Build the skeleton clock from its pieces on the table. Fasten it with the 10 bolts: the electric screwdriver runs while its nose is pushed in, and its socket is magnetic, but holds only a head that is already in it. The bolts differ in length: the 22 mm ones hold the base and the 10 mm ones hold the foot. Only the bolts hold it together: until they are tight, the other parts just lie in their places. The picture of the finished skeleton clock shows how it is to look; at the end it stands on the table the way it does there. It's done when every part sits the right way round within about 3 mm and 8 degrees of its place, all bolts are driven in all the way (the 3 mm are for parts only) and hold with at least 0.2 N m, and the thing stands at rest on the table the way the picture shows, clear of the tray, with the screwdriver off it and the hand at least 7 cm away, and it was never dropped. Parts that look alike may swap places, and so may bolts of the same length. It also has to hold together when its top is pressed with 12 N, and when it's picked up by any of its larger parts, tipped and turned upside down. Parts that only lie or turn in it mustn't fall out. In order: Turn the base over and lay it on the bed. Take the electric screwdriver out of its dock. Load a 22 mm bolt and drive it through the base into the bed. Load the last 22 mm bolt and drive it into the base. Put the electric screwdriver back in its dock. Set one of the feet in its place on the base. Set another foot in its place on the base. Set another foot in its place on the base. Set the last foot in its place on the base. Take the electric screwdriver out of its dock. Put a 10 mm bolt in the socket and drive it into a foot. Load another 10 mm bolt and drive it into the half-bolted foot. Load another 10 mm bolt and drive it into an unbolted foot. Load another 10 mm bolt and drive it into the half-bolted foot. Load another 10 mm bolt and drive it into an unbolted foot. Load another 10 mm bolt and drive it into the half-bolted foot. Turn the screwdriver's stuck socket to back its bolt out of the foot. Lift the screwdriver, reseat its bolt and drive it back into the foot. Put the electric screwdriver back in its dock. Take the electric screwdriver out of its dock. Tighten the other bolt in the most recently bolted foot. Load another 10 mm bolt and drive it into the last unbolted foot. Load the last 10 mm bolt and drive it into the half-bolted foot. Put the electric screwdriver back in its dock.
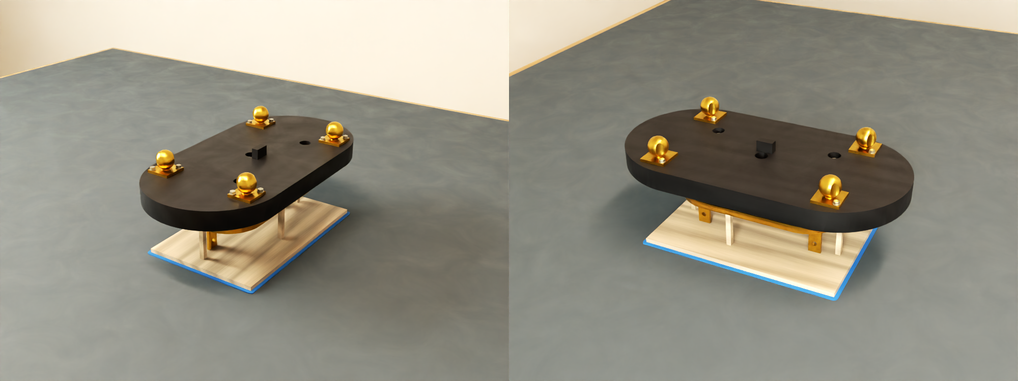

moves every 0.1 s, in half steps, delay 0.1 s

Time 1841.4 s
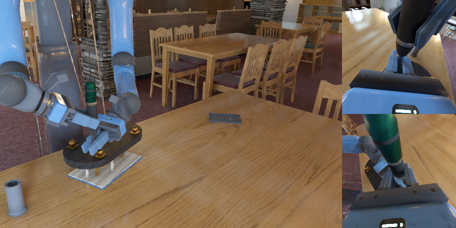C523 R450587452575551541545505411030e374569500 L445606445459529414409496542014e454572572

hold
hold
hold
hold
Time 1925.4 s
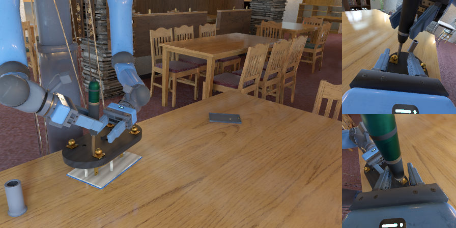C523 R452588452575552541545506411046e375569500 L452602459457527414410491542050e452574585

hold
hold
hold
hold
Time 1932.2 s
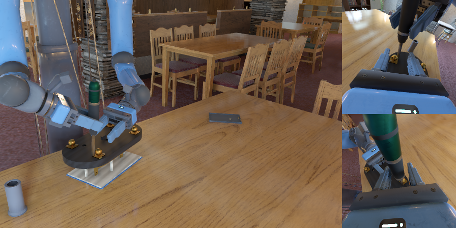C523 R452588452575552541545506411046e375569500 L452602459457527414410491542050e452574585

hold
hold
hold
hold
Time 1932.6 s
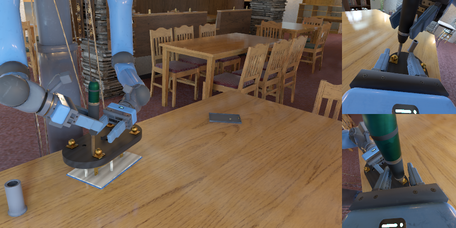C523 R452588452575552541545506411046e375569500 L452602459457527414410491542050e452574585

hold
hold
hold
hold
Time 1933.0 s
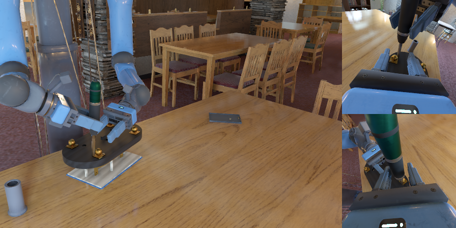C523 R452588452575552541545506411046e375569500 L452602459457527414410491542050e452574585

hold
hold
hold
hold
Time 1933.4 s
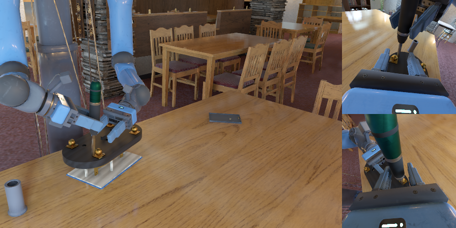C523 R452588452575552541545506411046e375569500 L452602459457527414410491542050e452574585

hold
hold
hold
hold
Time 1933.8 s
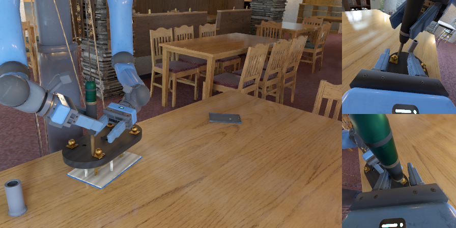C523 R452588452575552541545506411045e375569500 L452602459457527414410491542050e452574585

hold
hold
hold
hold
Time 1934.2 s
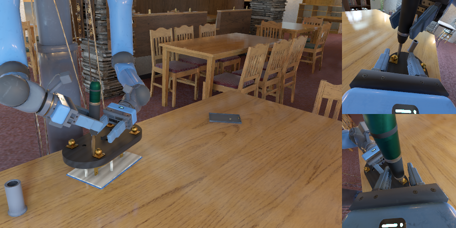C523 R452588452575552541545506411046e375569500 L452602459457527414410491542050e452574585

hold
hold
hold
hold
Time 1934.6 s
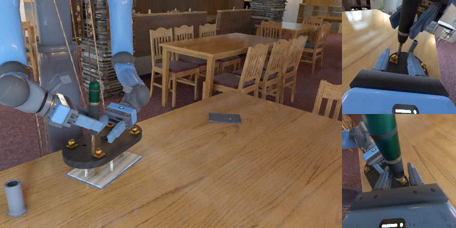C523 R452588452575552541545506411046e375569500 L452602459457527414410491542050e452574585

hold
hold
hold
R498500502
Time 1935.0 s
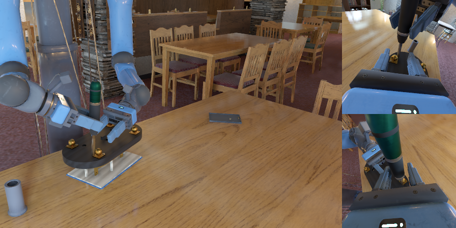C523 R452588452575552541545506411046e375569500 L452602459457527414410491542050e452574585

R496498503
R496498503
R496500503
hold
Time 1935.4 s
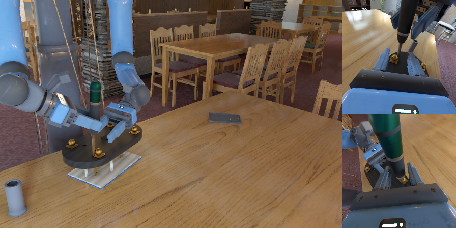C523 R451588453575552541545506411046e375569501 L452602459457527414410491542050e452574585

R498500500498500498500
R500500500498500498460
R500500502500500500460
R500498502500500500460
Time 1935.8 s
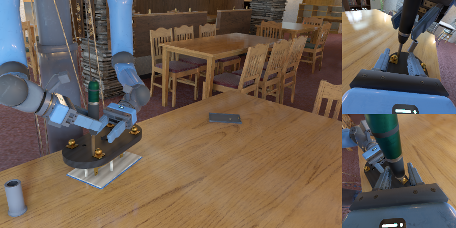C523 R451588453575552541545505411046e374569501 L452602459457527414410491542050e452574585

R500498500500500500500
R500500500500500500460
R500500500500500500470
hold
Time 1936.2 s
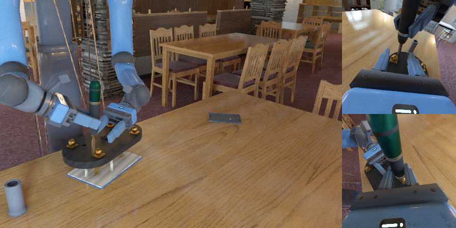C523 R451588453575552541545505411030e374569501 L452602459457527414410491542050e452574585

hold
hold
hold
hold
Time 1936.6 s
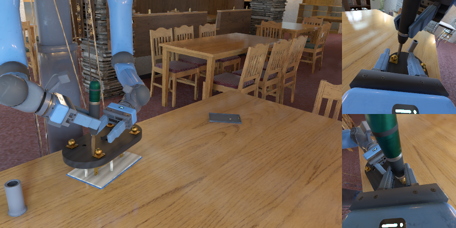C523 R451588453575552541545506411030e374569501 L452602459457527414410491542050e452574585

hold
hold
hold
hold
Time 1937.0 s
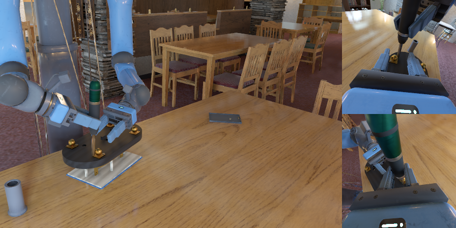C523 R451588453575552541545506411030e375569501 L452602459457527414410491542050e452574585

hold
hold
hold
hold
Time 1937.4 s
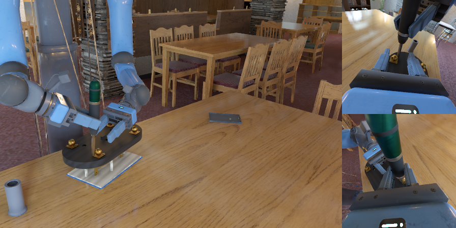C523 R451588453575552541545506411030e375569501 L452602459457527414410491542050e452574585

hold
hold
hold
hold
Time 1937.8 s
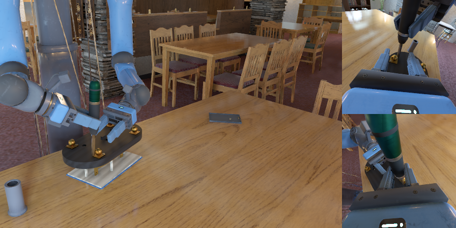C523 R451588453575552541545506411030e375569501 L452602459457527414410491542050e452574585

hold
hold
hold
hold
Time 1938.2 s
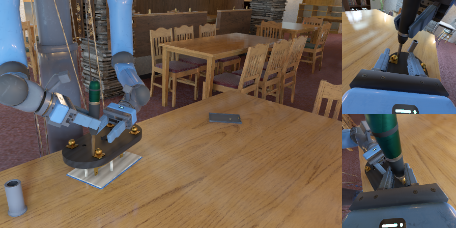C523 R451588453575552541545506411030e375569501 L452602459457527414410491542050e452574585

hold
hold
hold
hold
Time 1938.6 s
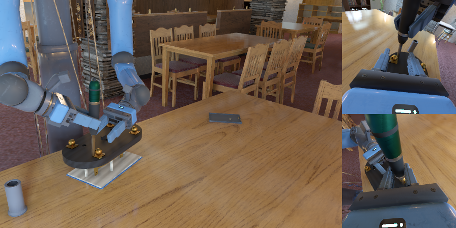C523 R451588453575552541545506411030e375569501 L452602459457527414410491542050e452574585

hold
hold
hold
hold
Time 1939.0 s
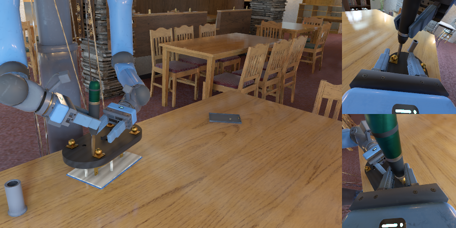C523 R451588453575552541545506411030e375569501 L452602459457527414410491542050e452574585

hold
L500500500500500500492
L494504489
L486510478502500500482
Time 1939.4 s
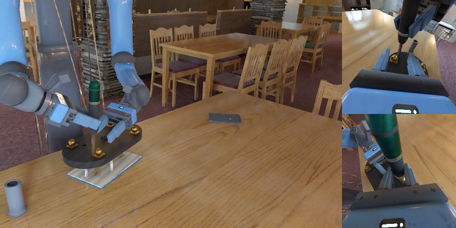C523 R451588453574553541545506411030e375569501 L451602459457527414410491542048e452574585

L481510470
L479510469502500500496
L481506470
L488506476502500500496
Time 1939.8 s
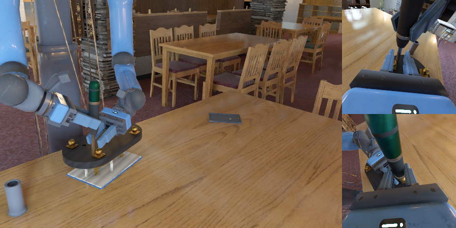C523 R451588453575552541545506411030e375569501 L447604452457528414410491542028e453574579

L491506479
L491508483500500500496
L494506485
L494506485
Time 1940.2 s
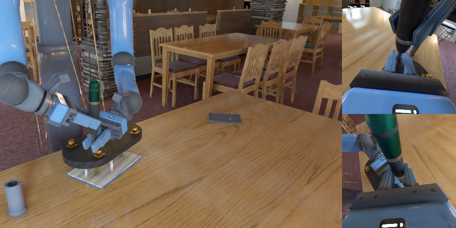C523 R451588453574553541545506411030e375569501 L445605448457528414410491542020e454573575

hold
L499500496
L500500500
hold
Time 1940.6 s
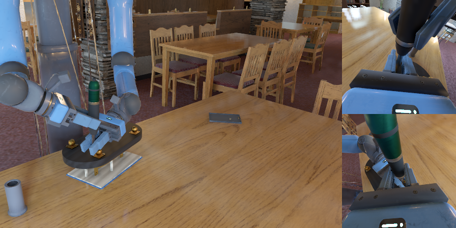C523 R451588453574553541545506411030e375569501 L444606446457528414410491542020e454573573

hold
hold
hold
hold
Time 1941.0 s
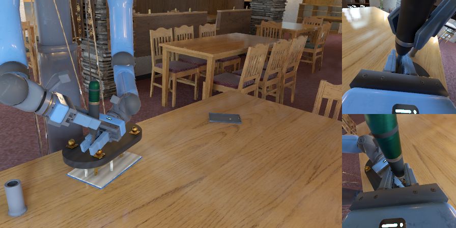C523 R451588453574553541545506411030e375569501 L444606446457528414410491542020e454573573

hold
hold
hold
hold
